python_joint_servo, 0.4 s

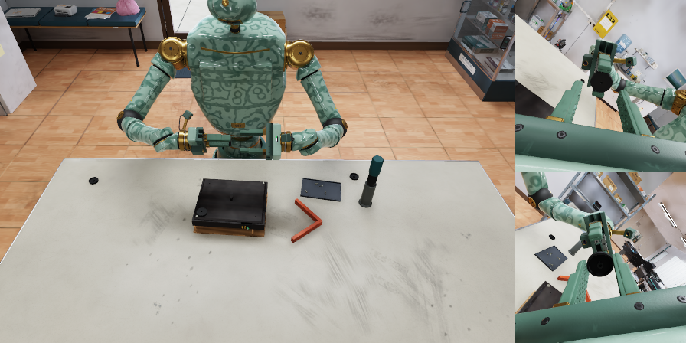R joints 56 34 -46 102 141 -54 -109, 502 -3 261, -1 100 0, 51 1 86, 35. L joints 45 30 -27 103 -82 70 -47, 502 48 260, 2 -100 0, -86 -1 51, 50. Torso joints 247. Base. Camera 1437 123 991, -73 -2 -68, -3 100 0
right.servo_j([0.984, 0.595, -0.801, 1.776, 2.462, -0.945, -1.906])
right.gripper.move(0.035)
left.servo_j([0.782, 0.528, -0.467, 1.805, -1.437, 1.223, -0.821])
left.gripper.move(0.050)
torso.move(0.247)
base.move(0.000, 0.000, 0.000)

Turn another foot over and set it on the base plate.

right.servo_j([0.983, 0.596, -0.801, 1.777, 2.461, -0.945, -1.905])
right.gripper.move(0.028)
left.servo_j([0.784, 0.524, -0.470, 1.808, -1.442, 1.218, -0.822])
left.gripper.move(0.053)
